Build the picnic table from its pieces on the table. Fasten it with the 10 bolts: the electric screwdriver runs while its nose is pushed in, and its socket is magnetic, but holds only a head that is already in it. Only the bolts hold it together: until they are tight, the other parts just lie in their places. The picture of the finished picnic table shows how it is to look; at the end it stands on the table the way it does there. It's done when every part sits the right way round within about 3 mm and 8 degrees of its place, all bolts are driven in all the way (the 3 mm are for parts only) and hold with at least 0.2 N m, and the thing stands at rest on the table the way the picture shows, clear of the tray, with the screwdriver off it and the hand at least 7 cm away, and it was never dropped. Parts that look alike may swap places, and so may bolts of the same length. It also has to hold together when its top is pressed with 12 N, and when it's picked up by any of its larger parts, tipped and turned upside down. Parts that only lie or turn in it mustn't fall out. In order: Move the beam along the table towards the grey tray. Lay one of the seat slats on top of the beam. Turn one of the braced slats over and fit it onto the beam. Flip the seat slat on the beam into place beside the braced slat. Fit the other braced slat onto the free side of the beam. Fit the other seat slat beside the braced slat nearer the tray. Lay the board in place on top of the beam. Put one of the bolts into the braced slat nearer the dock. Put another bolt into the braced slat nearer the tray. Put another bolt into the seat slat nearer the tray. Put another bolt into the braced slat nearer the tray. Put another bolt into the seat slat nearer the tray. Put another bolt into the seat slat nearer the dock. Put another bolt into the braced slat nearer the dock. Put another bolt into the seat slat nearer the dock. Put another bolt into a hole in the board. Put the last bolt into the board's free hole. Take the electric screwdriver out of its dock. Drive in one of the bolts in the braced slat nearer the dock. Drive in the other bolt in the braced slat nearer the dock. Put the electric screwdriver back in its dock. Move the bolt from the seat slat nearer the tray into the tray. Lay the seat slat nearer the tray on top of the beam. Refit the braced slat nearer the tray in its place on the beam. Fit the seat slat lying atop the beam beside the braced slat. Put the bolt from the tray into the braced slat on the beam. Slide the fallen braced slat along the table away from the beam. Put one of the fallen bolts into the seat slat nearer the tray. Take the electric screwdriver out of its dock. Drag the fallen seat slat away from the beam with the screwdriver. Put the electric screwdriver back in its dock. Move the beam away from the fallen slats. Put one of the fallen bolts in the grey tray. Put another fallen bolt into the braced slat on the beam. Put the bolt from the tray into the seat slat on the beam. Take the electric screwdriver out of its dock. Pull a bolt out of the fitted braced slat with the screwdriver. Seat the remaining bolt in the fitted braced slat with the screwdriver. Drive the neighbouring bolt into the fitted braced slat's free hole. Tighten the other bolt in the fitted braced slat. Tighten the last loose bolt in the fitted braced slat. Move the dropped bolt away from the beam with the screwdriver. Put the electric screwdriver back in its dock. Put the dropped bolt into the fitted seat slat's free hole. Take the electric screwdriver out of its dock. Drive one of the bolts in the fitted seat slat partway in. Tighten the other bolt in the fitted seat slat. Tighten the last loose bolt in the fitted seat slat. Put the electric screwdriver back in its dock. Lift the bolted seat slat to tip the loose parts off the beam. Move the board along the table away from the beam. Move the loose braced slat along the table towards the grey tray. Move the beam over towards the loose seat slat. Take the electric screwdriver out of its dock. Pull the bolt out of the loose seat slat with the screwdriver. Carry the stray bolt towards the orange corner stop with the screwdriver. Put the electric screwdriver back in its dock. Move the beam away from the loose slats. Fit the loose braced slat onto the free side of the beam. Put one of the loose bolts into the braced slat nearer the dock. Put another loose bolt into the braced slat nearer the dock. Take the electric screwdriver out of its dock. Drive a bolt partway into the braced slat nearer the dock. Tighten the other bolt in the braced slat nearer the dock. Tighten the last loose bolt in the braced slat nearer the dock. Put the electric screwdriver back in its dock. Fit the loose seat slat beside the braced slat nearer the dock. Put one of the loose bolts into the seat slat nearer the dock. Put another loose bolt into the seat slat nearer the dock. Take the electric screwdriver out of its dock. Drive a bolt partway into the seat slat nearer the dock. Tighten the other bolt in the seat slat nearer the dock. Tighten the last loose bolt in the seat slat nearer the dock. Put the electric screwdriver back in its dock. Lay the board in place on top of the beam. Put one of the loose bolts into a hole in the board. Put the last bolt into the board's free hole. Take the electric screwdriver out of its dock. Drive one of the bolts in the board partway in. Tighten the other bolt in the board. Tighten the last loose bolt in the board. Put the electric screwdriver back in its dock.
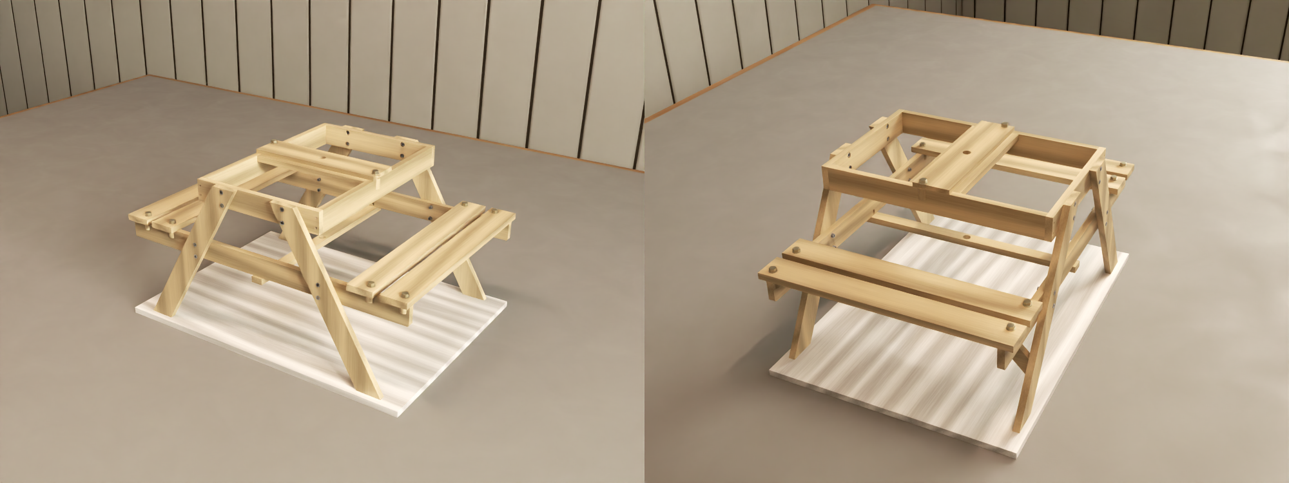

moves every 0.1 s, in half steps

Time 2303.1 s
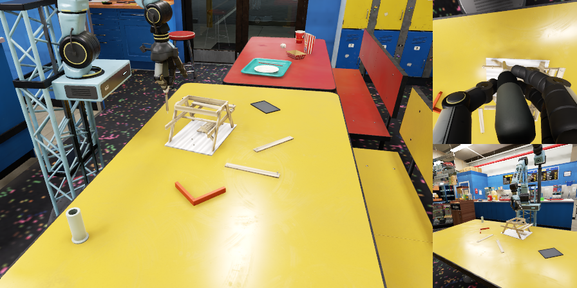C530 R445613586502600506539494592024t500479676i530519677m500527678r470607671e370457605

R482502423
R495502429
R507504440
R514508457
R515510472
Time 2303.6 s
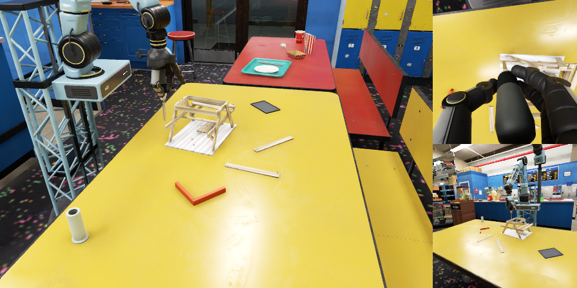C530 R446614570502600506539494592024t500479676i530519677m500527678r470607671e376458602

R509508487
R503504495
hold
hold
Ri500480491
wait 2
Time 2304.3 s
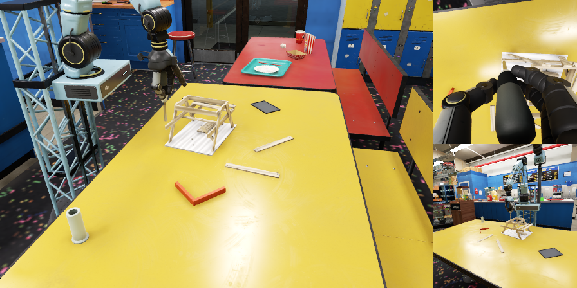C530 R446616569502600505539495592024t500479676i530519677m500527678r470607671e379459602

hold
hold
hold
hold
hold
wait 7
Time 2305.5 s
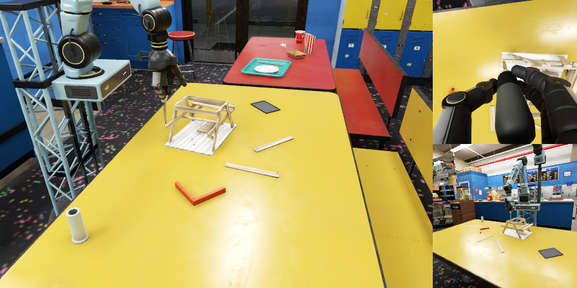C530 R446616569502600505539495592024t500479676i530519677m500527678r470607671e379459602

hold
hold
hold
hold
hold
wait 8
